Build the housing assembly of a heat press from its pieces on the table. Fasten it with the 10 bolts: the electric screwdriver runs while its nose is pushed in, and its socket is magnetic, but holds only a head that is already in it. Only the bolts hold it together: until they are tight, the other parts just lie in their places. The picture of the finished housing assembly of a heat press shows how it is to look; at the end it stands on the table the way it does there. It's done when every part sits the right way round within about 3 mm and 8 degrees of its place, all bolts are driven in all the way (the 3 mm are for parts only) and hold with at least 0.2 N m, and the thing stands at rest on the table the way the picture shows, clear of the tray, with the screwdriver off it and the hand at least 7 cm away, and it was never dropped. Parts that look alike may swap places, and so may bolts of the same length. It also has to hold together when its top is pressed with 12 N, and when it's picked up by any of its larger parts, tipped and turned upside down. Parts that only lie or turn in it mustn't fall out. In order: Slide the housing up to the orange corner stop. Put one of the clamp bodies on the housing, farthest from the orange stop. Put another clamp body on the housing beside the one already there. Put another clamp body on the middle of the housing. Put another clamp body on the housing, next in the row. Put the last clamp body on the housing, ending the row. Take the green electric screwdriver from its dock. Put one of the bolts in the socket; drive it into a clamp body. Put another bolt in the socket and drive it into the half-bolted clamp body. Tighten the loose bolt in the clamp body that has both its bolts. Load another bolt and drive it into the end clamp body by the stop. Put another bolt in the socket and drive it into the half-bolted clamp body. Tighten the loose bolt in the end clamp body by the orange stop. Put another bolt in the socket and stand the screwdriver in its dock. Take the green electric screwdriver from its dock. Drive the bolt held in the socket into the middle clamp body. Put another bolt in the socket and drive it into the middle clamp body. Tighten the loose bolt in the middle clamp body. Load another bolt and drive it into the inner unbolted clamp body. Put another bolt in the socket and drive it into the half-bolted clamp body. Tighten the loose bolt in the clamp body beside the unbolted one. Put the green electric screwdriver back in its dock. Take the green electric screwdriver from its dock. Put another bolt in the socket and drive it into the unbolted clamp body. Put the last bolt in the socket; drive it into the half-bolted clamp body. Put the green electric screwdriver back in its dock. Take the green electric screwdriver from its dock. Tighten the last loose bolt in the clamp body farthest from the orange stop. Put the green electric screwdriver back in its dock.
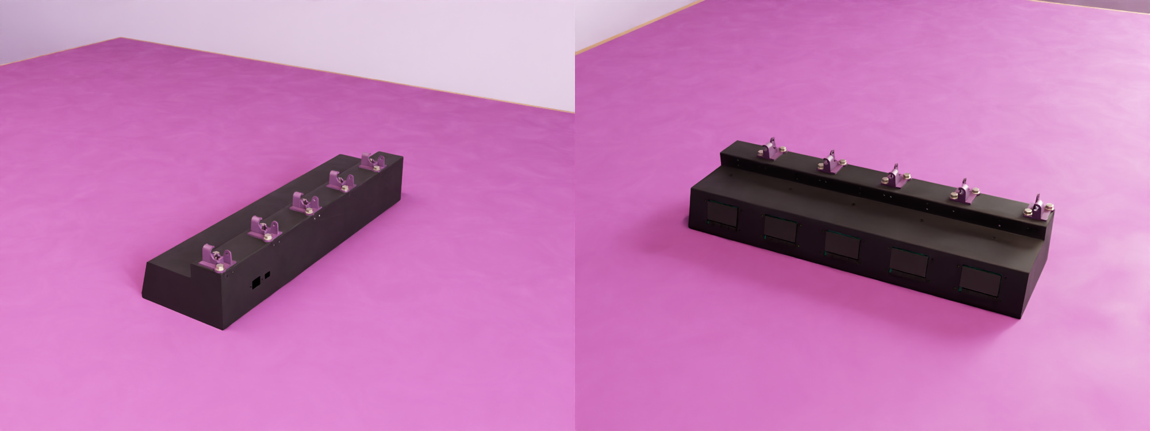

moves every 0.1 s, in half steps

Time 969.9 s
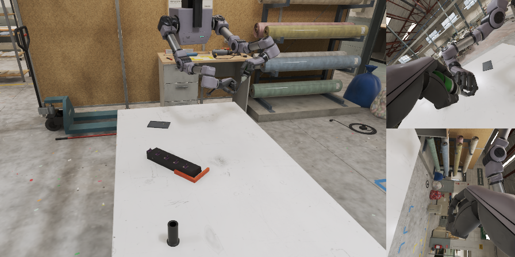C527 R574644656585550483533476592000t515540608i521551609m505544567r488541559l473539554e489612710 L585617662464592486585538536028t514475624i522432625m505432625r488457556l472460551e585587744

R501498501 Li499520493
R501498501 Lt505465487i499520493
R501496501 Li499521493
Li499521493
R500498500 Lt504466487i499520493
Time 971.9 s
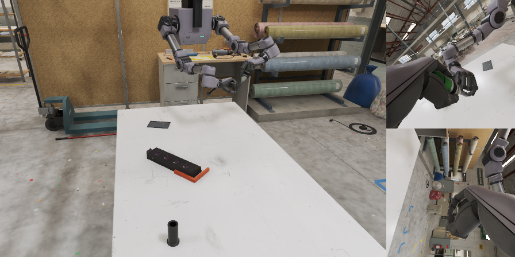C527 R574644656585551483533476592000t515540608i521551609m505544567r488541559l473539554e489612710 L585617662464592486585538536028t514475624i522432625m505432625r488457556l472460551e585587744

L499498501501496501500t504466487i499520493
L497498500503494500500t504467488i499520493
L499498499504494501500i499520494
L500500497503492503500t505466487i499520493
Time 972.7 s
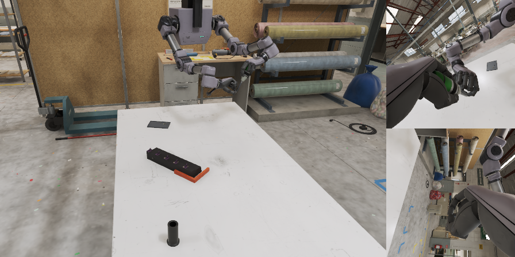C527 R574643656585550483533476592000t516539608i521551609m505544567r488541559l473539554e489612710 L585617662464592487580538547028t515475624i522432625m505432625r488457556l472460551e584592745

L497500500507482504500i499520493m499519492
L500500500509478505500i499520493m499519492
L500502500512476505500t504468489i499519494m499518492
L500500497513472506500i499519494m499518492
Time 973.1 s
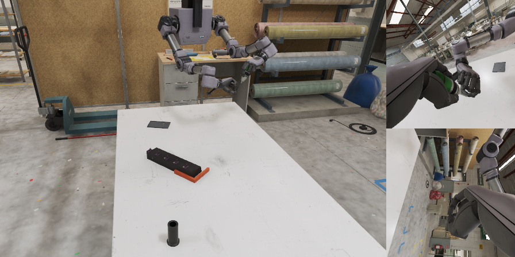C527 R574644656585551483533476592000t516539608i521551609m505544567r488541559l473539554e489612710 L585617662463592488570536562028t514475624i522432625m505432625r488457556l472460551e582598748

L500500497513468506500t504469489i499518494m499517492
L500500497516466506500t504468489i499519494m499518492
L499500499516468506500t504467488i499519494m499519492
L500498497513468506500t504465487i499520493m499519491
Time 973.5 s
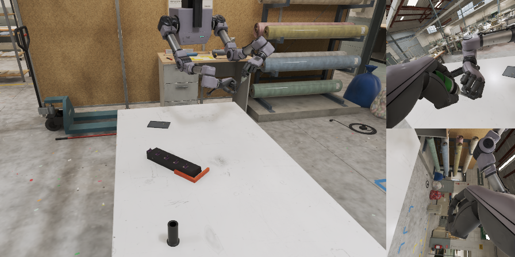C527 R574644656585550483533476592000t516539608i521550609m505544567r488541559l473539554e489612710 L585617662461591490551531580028t514475624i522432625m505432625r488457556l472460551e579604750

Rt501505498m500500499r500500499 L501498499515466508500i499520493
Rt501506498i500495497m500501498r500501498l500501499 L500500500516468506500i499520493
Rm500500497l500501498 L500500500514468505500t505465487i499520493
Rm500501497r500501498 L499500499514468505500i499520493
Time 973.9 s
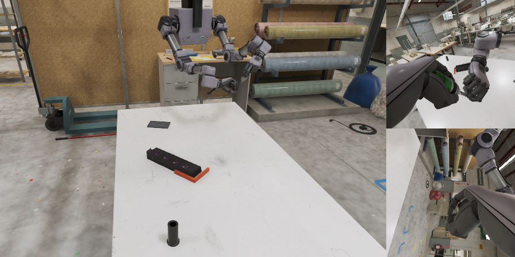C527 R574643656585550483533476592000t516539609i521551609m505545565r488542558l472540553e489612710 L585617662459591490528523593028t514475624i522432625m505432625r488457556l472460551e574608752

L499500499514470505500i499520493
Rt501506497 L500498497513472506500i499520493
Rl500501499 L500498497512472505500i499520493
L500500500510480504500i499520493
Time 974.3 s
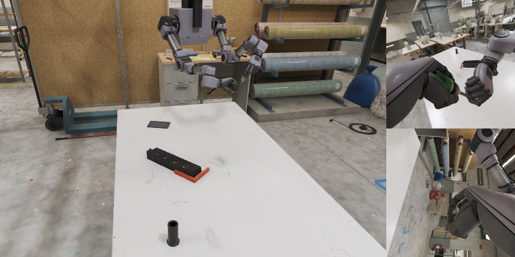C527 R574643656585550483533476592000t516539609i521550609m505545563r488543556l472540551e489612710 L585617662457590490506514599028t514475624i522432625m505432625r488457556l472460551e569610752

L500500500504490501500i499520493
Li499520493
Li499520493
Li499520493
Li499520493
Li499520493
Li499520493
Li499520493
L501498499i499520493
L501496499i499520493
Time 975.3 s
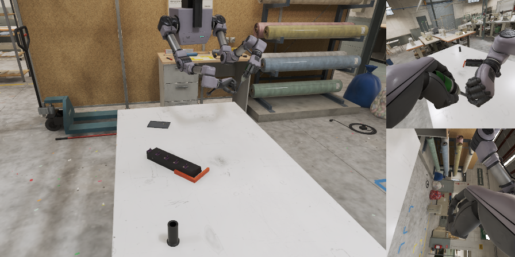C527 R574644656585550483533476592000t516539609i521551609m505545563r488543556l472541551e489612710 L585617662457590490501512599028t514475624i522432625m505432625r488457556l472460551e568610752

L503496500i499520493
Rt501506497 L503496500i499520493
Li499520493
Rt501504498i500497498 L500496500i499520493
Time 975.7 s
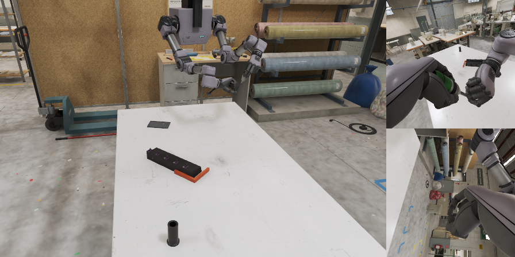C527 R575643656585550483533476592000t515540608i521551609m505545563r488543556l472541551e489612710 L585616662457590490501512599028t514475624i522432625m505432625r488457556l472460551e568610752

Rm500499501r500500501l500499501 Li499520493
Rm500499502l500499502 Li499520493
Rm500499503r500499502 Li499520493
Li499520493
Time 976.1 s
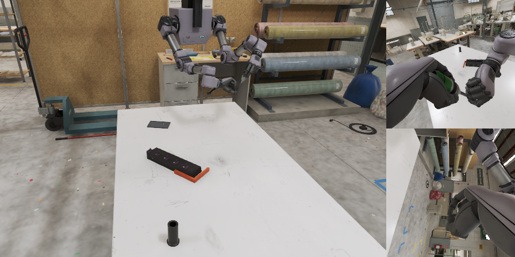C527 R575643657585550483533476592000t515540608i521551609m505544565r488542557l472540552e489612710 L585616662457590490501512599028t514475624i522432625m505432625r488457556l472460551e568610752

Rl500499501 Li499520493
Li499520493
Li499521493
L500500500i499521493
L500502500i499520493
Li499520493
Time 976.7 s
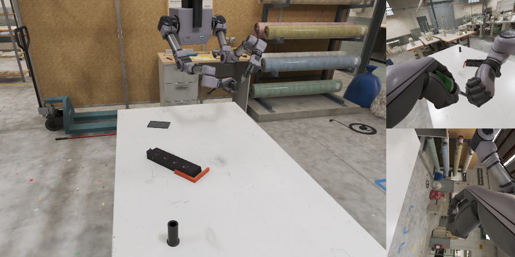C527 R574644656585551483533476592000t515540608i521551609m505544566r488542558l473539553e489612710 L585616662457590490501512599028t514475624i522432625m505432625r488457556l472460551e568610752

L500498500i499520493
L499498499500502500500i499520493
L499498499499504499500i499520493
L500498497499506499500i499520493
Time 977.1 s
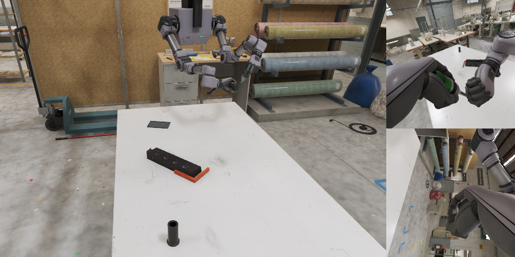C527 R574644656585551483533476592000t515540608i521551609m505544566r488542558l473539553e489612710 L585616662457590490503512599028t514475624i522432625m505432625r488457556l472460551e568610752

L501498496497506500500i499520493
L503500497497506500500i499520493
L503500500496506499500i499520493
L501502501496508499500i499520493
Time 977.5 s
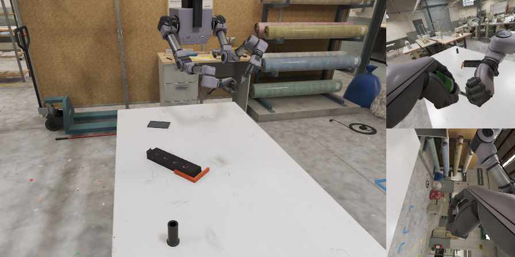C527 R574644656585550483533476592000t515540608i521551609m505544566r488542558l473539553e489612710 L585616661457590490507515599028t514475624i522432625m505432625r488457556l472460551e570609752

L501502501497508497500i499520493
L500502500496510496500i499521493
L497502500494514497500i499521493
L496502502491518498500i499520493
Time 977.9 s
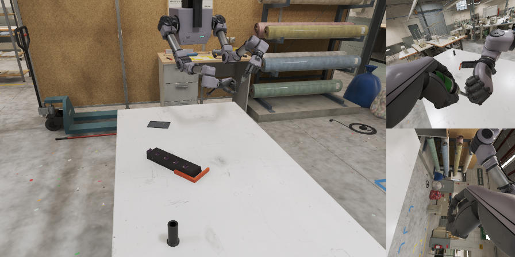C527 R574644656585551483533476592000t515540608i521551609m505544566r488542558l473539553e489612710 L585617662458590490516518597028t514475624i522432625m505432625r488457556l472460551e571609752

L497500500490520496500i499520493
L497500500488524495500i499520493
L500500500487528494500t506465487i499520493
Rt501505498i500496498 L500500500484532494500i499521493
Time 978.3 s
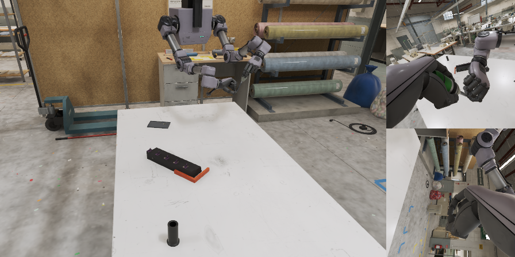C527 R574644656585550483533476592000t515540608i521551609m505544566r488542558l473539553e489612710 L585617662460591490533525591028t515475624i522432625m505432625r488457556l472460551e575607752

L500502500484534494500i499521493
Rm500500499l500501499 L500500500486532495500t505465487i499521493
Ri500496497r500500499 L499500499486532495500i499520493m499519492
L499498499484532494500i499520493m499519492
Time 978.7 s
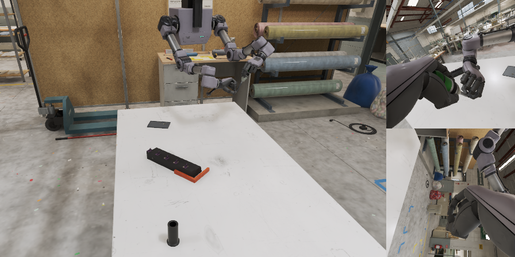C527 R574644656585550483533477592000t515540608i521550610m505544565r488542558l472540553e489612710 L585617662461592489556533576028t515475624i522432625m505432625r488457556l472460551e580603750

Rr500501499 L500500500484534494500i499520493m499519492
L500500500484532494500i499520493m499519492
R503500500m500501499 L500500500484532494500i499520493m499519492
Rt501506497i500495496r500500499l500500499 L499500501487530494500t504466487i499520493m499519492
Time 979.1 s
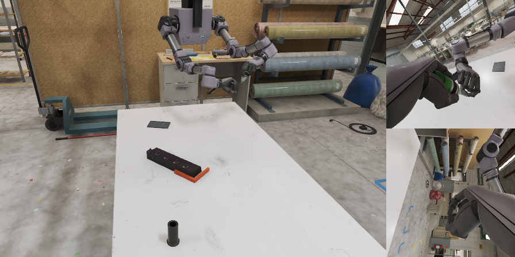C527 R574644656585550483533476592000t515539608i521550610m505544565r488542557l472540552e489612710 L585617662463592487574537556028t515475624i522432625m505432625r488457556l472460551e583596747

Rm500501498 L499500501487530494500i499520493
L500500500488528495500i499520493
Rr500501499 L500498500490522496500i499520493
Rl500501499
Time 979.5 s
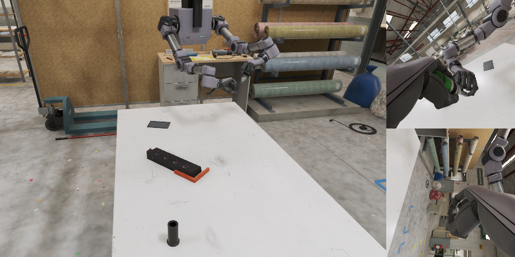C527 R575644656585550483533476592000t516540608i521551609m505545563r488543556l472540552e489612710 L585617662464592486585538537028t515475624i522432625m505432625r488457556l472460551e585588744

hold
Lm499518492
Lt505466488m499518492
Li499520493m499518492
hold
Lt504467488i499520493m499518492
Li499519493m499518492
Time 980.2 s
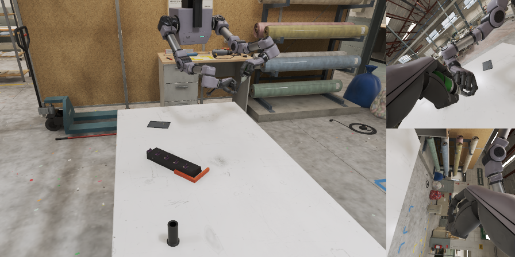C527 R575644656585550483533476592000t515540608i521551609m505545563r488543556l472541551e489612710 L585617662465592486585538536028t515475624i522432625m505432625r488457556l472460551e585588744

L500496500i499519493m499518492
Lm499518492
Rt501504498i500496498 L503494500t505466487i499520493
R500500500i500497498m500499501r500499501l500499501 Lt505465487i499520493m499519491
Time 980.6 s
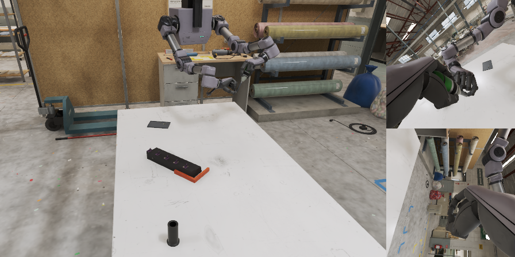C527 R575643656585550483533476592000t515540608i521551609m505545563r488543556l472541551e489612710 L585617662465592486585538536028t515475624i522432625m505432625r488457556l472460551e585587744

Rm500499502r500499502l500499502 Li499520493m499519491
L503496500i499520493m499519491
Rm500500502r500499502 Li499520493
Rl500499501 Li499520493
L501496499i499520493
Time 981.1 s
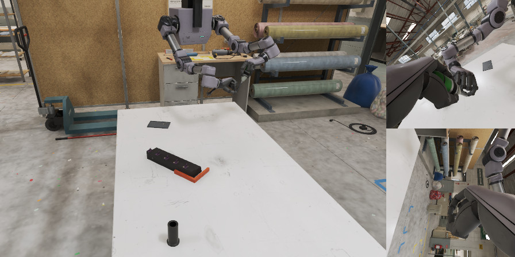C527 R575643656585550483533476592000t515540608i521551609m505544566r488542558l472539553e489612710 L586617662464592486585538536028t515475624i522432625m505432625r488457556l472460551e585587744

Lt504466487i499520493
Li499520493
Li499520493
Lt504465487i499520493m499519491
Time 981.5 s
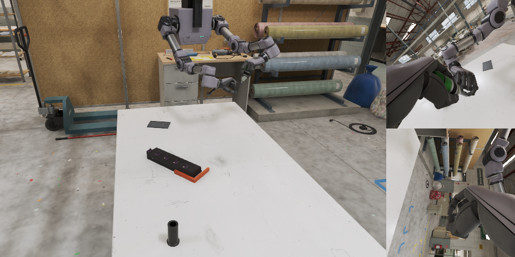C527 R575643656585551483533476592000t515540608i521551609m505544566r488542558l473539553e489612710 L586617662464592486585538536028t515475624i522432625m505432625r488457556l472460551e585587744

Li499520493m499519491
Ri500496498 Li499520493m499519491
Rt502503499i500497498 Li499520493m499519491
Rt502502499 Li499520493
R499502501m500500501r500500501 Lt504466487i499520493
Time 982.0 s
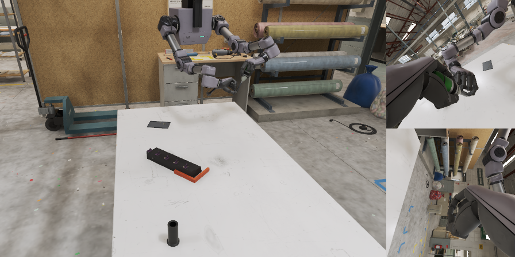C527 R574643656585551483533476592000t515540608i521551610m505544566r488542558l473539553e489612710 L586617662464592486585538536028t515475624i522432625m505432625r488457556l472460551e585587744

R497504500i500498498l500500501 Li499520493
R497506500t501501500i500498499m500499502r500500502 Li499520493
R496506499t500501500l500500502 Lt504465487i499520493
R494510497m500500502 Li499520493m499519491
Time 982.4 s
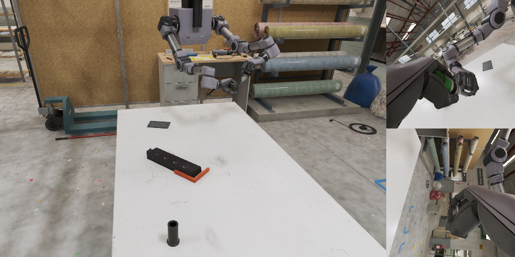C527 R573645656585551483533476592000t516540608i521550609m505543568r488542560l473539555e489613710 L586616662464592486585538536028t514475624i522432625m505432625r488457556l472460551e585587744

R491516498r500499501 Li499520493m499519491
R491520495m500500501 Li499520493m499519491
R488528492 Li499520493
R487530491m500500501r500500501 Lt505466487i499520493
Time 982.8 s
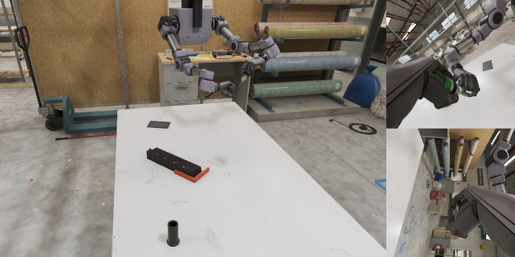C527 R571650655585550483533476592000t516541608i521550609m505544569r489541561l473539555e488612709 L586616662464592486585538536028t514475624i522432625m505432625r488457556l472460551e585587744

R487530491l500499501 Li499520493
R488526492 Li499520493
R491520495 Lt504465487i499520493m499519491
R496512499 Li499520493
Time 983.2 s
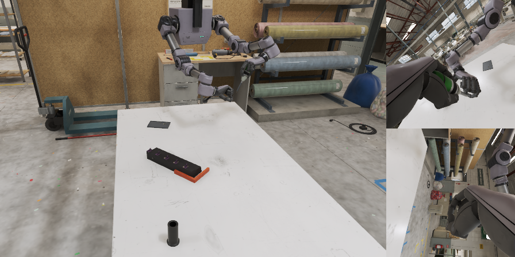C527 R569655654585550483533476592000t516541608i521550609m505544570r489541562l473538556e487610706 L586616662464592486585538536028t515475624i522432625m505432625r488457556l472460551e585587744

R499506499 Li499520493
Li499520493m499519491
Li499520493m499519491
Li499520493
Lt504466487i499520493
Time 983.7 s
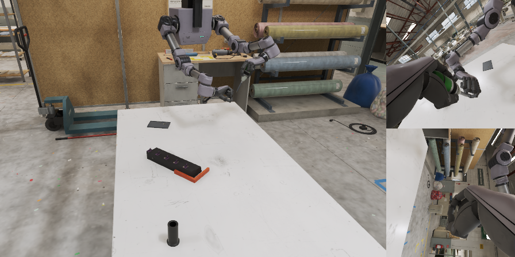C527 R569656654585550483533476592000t516541608i521550609m505544570r489541562l473538556e487609706 L586616662464592486585538536028t514475624i522432625m505432625r488457556l472460551e585587744

Li499520493
Li499520493
Lt505465487i499520493m499519491
Li499520493
Li499520493
Li499520493m499519491
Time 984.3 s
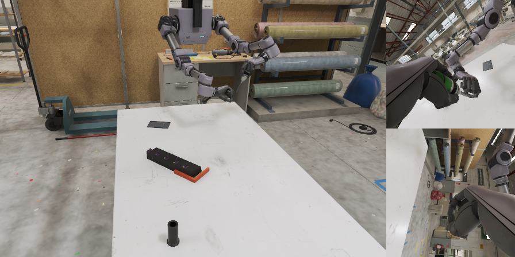C527 R569656654585551483533476592000t516541608i521550609m505544570r489541562l473538556e487609706 L586616662464592486585538536028t515475624i522432625m505432625r488457556l472460551e585587744

Lt504466487i499520493m499519491
Li499520493
Li499520493
Lt504465487i499520493
Li499520493
Li499520493
Li499520493m499519491
Lt505466487i499520493m499519491
Li499520493m499519491
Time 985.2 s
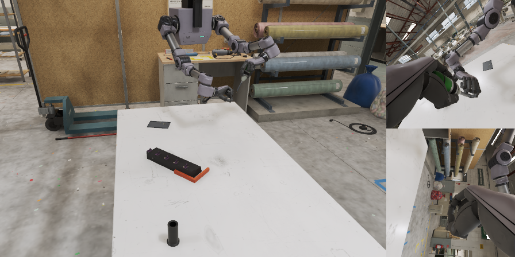C527 R569656654585551483533476592000t516541608i521550609m505544570r489541562l473538556e487609706 L586616662464592486585538536028t514475624i522432625m505432625r488457556l472460551e585587744

Li499520493
Lt504465487i499520493
Li499520493
Li499520493
L501498501i499520493
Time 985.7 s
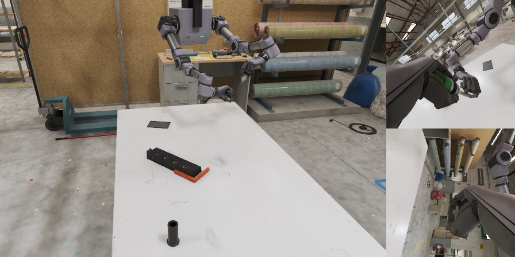C527 R569656654585551483533476592000t516541608i521550609m505544570r489541562l473538556e487609706 L586616662464592486585538536028t514475624i522432625m505432625r488457556l472460551e585587744

R494500500501504501500 L507500504503496500500i499520493m499519491
R487502502503506506500 L517506508503490500500t505466487i499520493m499519491
R479508505508510510500 L528514514504480498500i499520493m499519491
R473508506510514509500 L536518519507474498500i499520493m499519491
